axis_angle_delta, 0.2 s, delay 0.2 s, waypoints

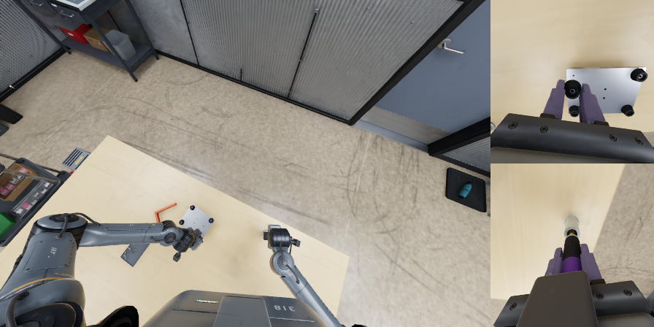R 186 -124 185, 0 0 -100, 100 0 0, 29. L 148 249 116, 0 -1 -100, 64 77 0, 27. Base. Camera 216 4 1056, 36 2 -93, 7 -100 0

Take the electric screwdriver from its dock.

right position: 0.3 -0.5 8.2; rotation: -0.32 0.92 -0.24 0.3; gripper: 0.0
left position: 0.1 0.0 0.0; rotation: 0.83 0.17 0.54 0.2; gripper: 0.0
base: 0.0 0.0 0.0
